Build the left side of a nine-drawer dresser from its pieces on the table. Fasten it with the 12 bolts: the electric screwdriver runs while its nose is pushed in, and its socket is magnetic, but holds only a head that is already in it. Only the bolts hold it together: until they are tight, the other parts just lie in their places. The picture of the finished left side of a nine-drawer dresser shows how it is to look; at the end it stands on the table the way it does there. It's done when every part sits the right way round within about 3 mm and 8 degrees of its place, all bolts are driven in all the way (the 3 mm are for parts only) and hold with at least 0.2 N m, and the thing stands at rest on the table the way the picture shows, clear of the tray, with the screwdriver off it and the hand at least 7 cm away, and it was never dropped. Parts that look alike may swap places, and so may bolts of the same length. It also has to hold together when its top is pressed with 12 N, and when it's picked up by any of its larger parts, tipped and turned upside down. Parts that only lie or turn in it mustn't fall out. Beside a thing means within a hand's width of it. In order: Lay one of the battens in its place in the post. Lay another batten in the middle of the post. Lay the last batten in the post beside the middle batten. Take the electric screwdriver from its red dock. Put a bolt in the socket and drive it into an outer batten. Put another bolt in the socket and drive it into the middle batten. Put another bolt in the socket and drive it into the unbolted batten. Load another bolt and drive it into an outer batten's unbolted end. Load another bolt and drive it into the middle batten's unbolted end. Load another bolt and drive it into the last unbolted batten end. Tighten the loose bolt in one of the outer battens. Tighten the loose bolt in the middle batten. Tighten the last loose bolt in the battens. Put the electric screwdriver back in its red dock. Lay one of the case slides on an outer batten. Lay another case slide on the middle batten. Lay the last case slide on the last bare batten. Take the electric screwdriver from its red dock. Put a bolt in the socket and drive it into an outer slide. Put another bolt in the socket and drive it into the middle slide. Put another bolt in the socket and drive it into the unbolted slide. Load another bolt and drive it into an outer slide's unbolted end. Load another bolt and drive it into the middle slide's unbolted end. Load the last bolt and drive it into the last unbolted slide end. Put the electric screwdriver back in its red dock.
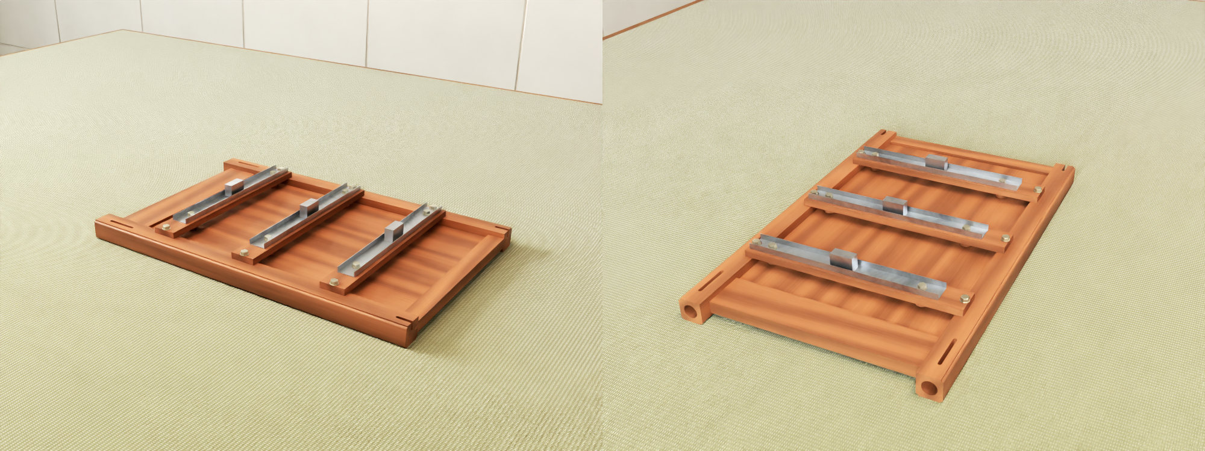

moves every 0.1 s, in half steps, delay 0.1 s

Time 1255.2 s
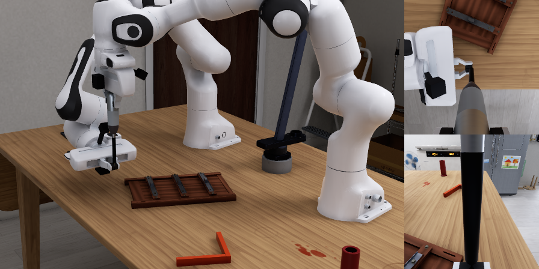C518 R442669684555517418417500444001e455563783 L442622685502600501556500417032e557548660

hold
hold
hold
hold
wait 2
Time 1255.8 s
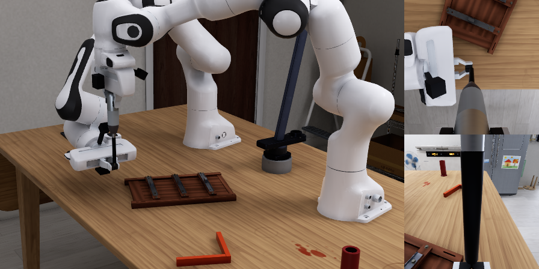C518 R442669684555517418417500444001e455563783 L442622685502600501556500417032e557548660

hold
hold
hold
hold
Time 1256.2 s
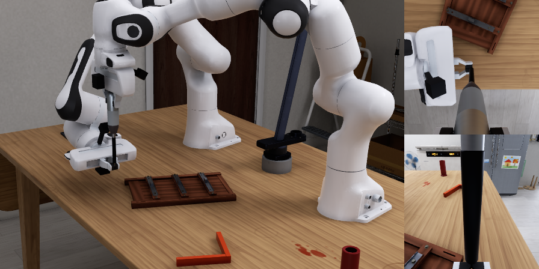C518 R442669684555517418417500444001e455563783 L442622685502600501556500417032e557548660

hold
L502498501
L502502501
L502504501501504498500e498504491
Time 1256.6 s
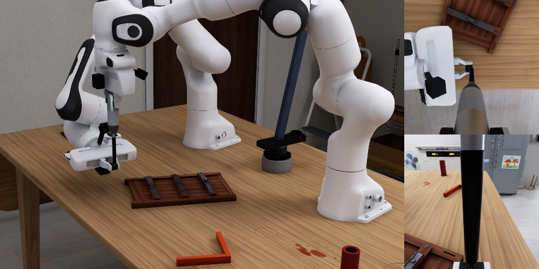C518 R442669685555517418417500444001e455563783 L442622685501600501556500417032e558548660

L500504500501520498500
L501502498501542498500
L502500499500568500500
L502500499500588500500
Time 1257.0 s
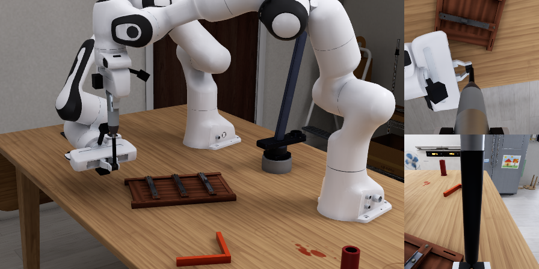C518 R442669684555517418417500444001e455563783 L442622685501600501527500404032e557549658

L500502500501600498500
L500502500499606498500e494512477
L500502500500606500500
L500502500501600498500
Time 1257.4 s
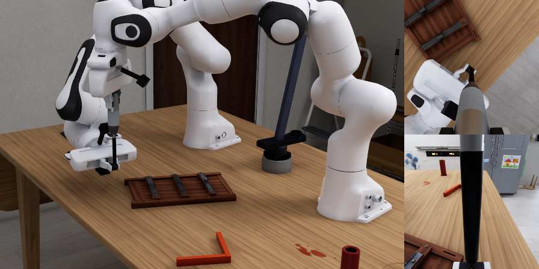C518 R442669684555517418417500444002e455563783 L442622685501600499451500413032e556551654

L500502500501584498500
L500502500500560500500
L501502498502530501500
L500502500
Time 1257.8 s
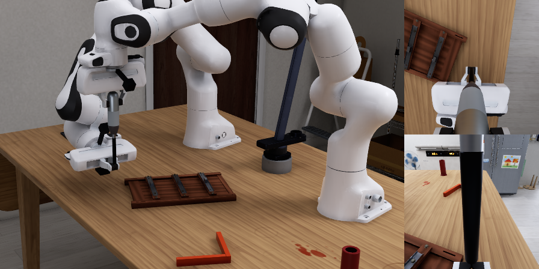C518 R442669684555517418417500444001e455563783 L442623684501600499417500444032e556552651

L500502500501500498500
hold
hold
hold
hold
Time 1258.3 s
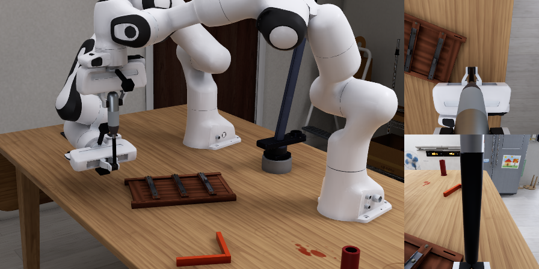C518 R442669684555517418417500444001e455563783 L442623684501600499417500444032e556552651

hold
hold
R500498500
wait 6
L500500500
L500498500
L499498502500494500500
L501498502500478500500
L501498502500456500500
L500498500502430501500e502496509
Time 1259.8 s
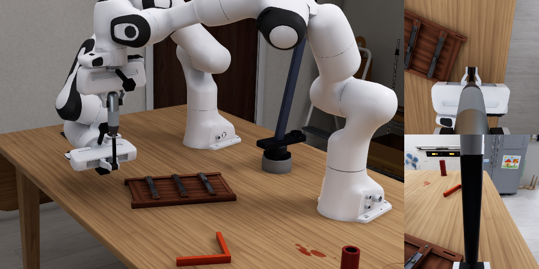C518 R442669684555517418417500444001e455563783 L442623685501600499424500435032e556551653

L500498500500410500500
L500500500501398498500
L500498500500394500500
L502498501500394500500
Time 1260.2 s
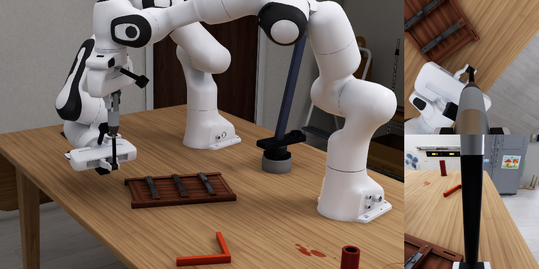C518 R442669684555517418417500444001e455563783 L442623685502600500484500401032e557550656

L500498500500402500500
L499498502500418500500e500498508
L500498500501442498500
L500498500501474498500
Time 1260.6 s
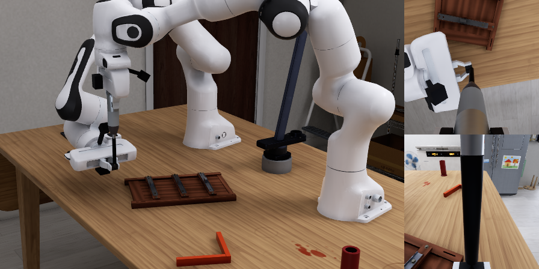C518 R442669684555517418417500444002e455563783 L442623685502600501550500413032e557549659

hold
hold
hold
hold
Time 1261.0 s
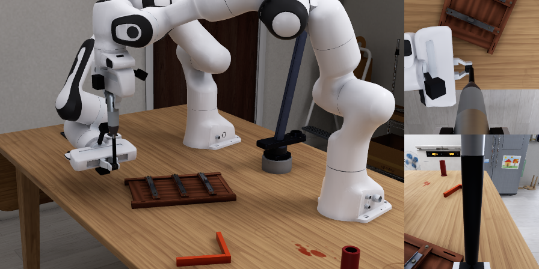C518 R442669684555517418417500444001e455563783 L442623685502600501555500417032e557549659

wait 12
L502496501
hold
hold
L500496500
hold
hold
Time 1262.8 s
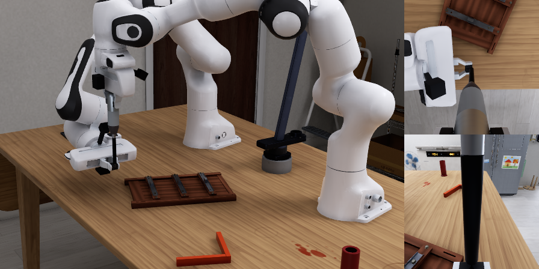C518 R442669684555517418417500444001e455563783 L442622685502600501555500417032e557549659

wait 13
L500496500
L500492500
L502486501
L502478499
L500478500
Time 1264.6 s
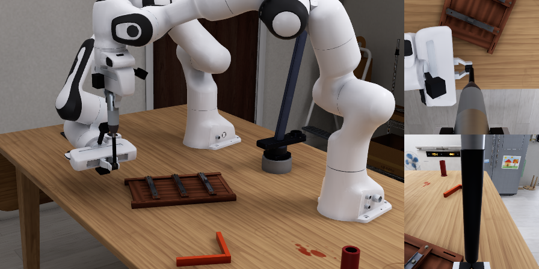C518 R442669685555517418417500444001e455563783 L442621685502600501555500416032e558548659

L500484500500498500500
L500492500
hold
L500498500
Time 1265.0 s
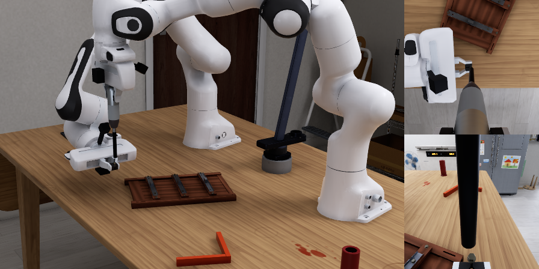C518 R442669684555517418417500444002e455563783 L442618685502600501556500417032e558548660

hold
L500498500
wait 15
L500500500
L500502500
L498508499
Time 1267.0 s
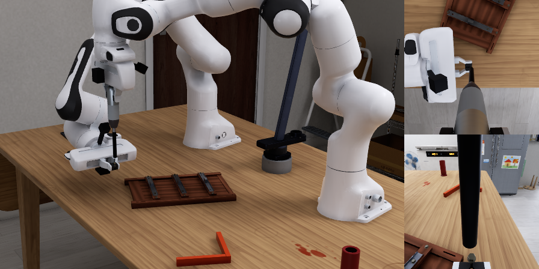C518 R442669684555517418417500444002e455563783 L442618685502600501556500417032e558548660

L498512501
L499512502
L499508502
L500506500
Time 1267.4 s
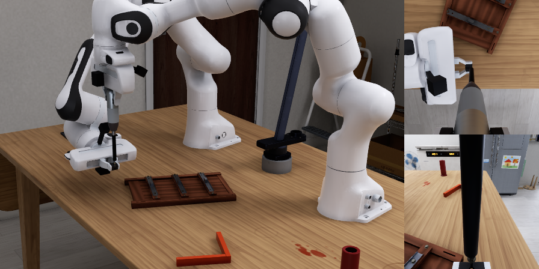C518 R442669684555517418417500444002e455563783 L442621685502600501556500417032e557549659

L500504500
L500502500
L500502500
L500500500500510500500
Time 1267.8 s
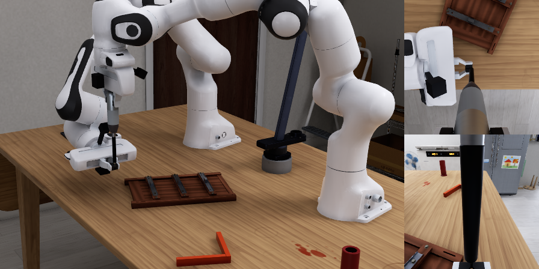C518 R442669684555517418417500444002e455563783 L442622685502600501556500417032e557549659

L500498500500528500500
L500498500500552500500
L501500498500576500500
L501500498502594501500
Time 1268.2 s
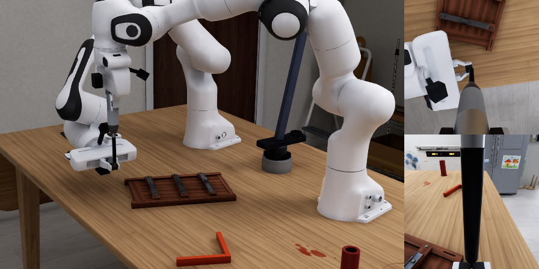C518 R442669684555517418417500444002e455563783 L442622685502600500529499404032e557549658

L501500498502602501500e499508477
L500500500500606500500
L500500500500606500500
L501500498500594500500
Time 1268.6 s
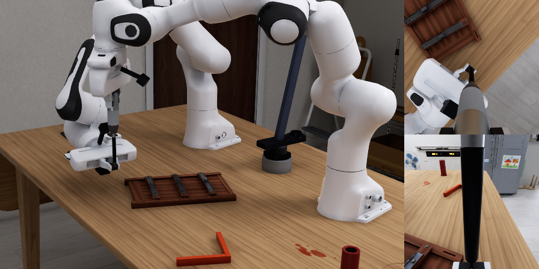C518 R442669685555517418417500444002e455563783 L442622685502600499453500412032e556551654

L501498498502576501500
L500498500502548501500
L500498500500520500500e497506489
L499498502
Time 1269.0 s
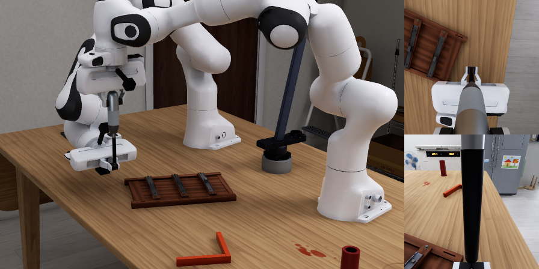C518 R442669684555517418417500444001e455563783 L442622684501600499417500444032e556552651

hold
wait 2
L500498500
hold
hold
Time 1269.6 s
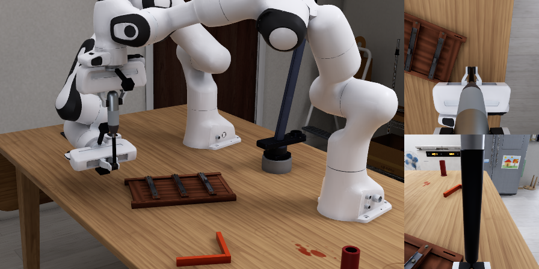C518 R442669684555517418417500444002e455563783 L442622684501600499417500444032e556552651

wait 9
L500500500
L500500500500496500500
L498500499500480500500
L498498499500458500500
L500498500499432502500
L501498502499412502500
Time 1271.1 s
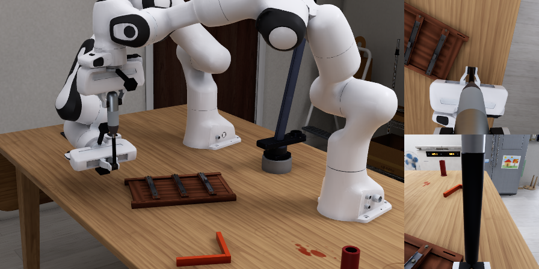C518 R442669684555517418417500444001e455563783 L442622684502600500432501427032e556552652

L499498502498402501500
L500498500500396500500
L500498500499394502500
L500498500498400501500
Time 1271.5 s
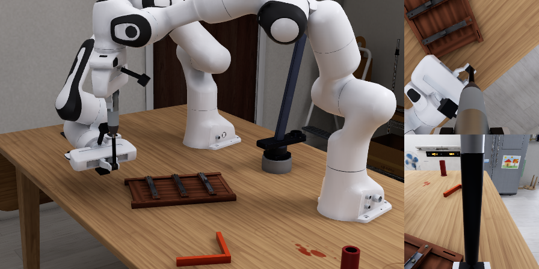C518 R442669684555517418417500444001e455563783 L442622684502600501502501400032e557549657

L499496502498418501500e502498509
L499498498500440500500
L499498498500470500500
L500498500
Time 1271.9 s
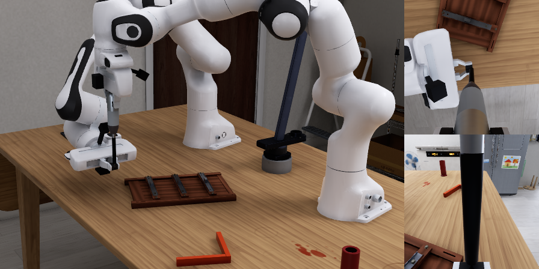C518 R442669684555517418417500444002e455563783 L442622685502600501554500416032e557549659

hold
hold
L501498498500498500500
hold
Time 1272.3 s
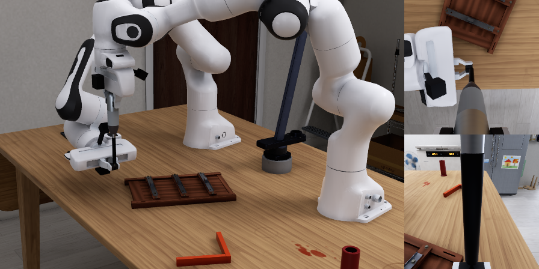C518 R442669684555517418417500444002e455563783 L442622685502600501555500416032e557549659

hold
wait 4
L500498500498498499500
hold
hold
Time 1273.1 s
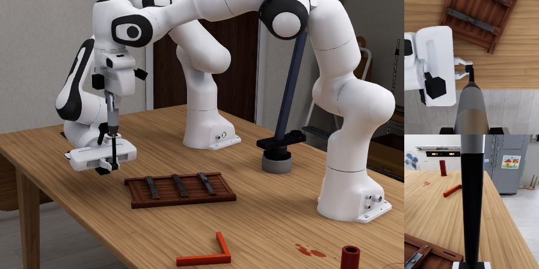C518 R442669684555517418417500444002e455563783 L442622685502600501556500417032e557549659

hold
hold
hold
L500496500
L500494500
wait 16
R500502500500500500514
R500502500500500500513
hold
hold
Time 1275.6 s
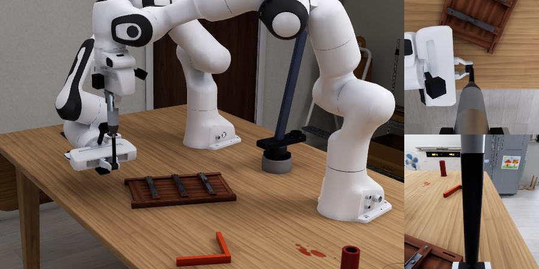C518 R442669684555517418417500444015e455563783 L442622685502600501556499417032e557549659

hold
R500500500 L500496500
L500492500
L499484502
L499476502
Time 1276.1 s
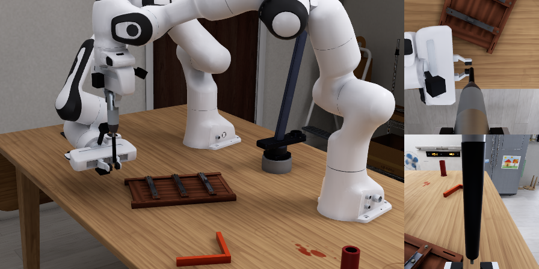C518 R442669684555517418417500444015e455563783 L442621685502600501556499417032e557549659

L502476501
L502482501
L500488500
hold
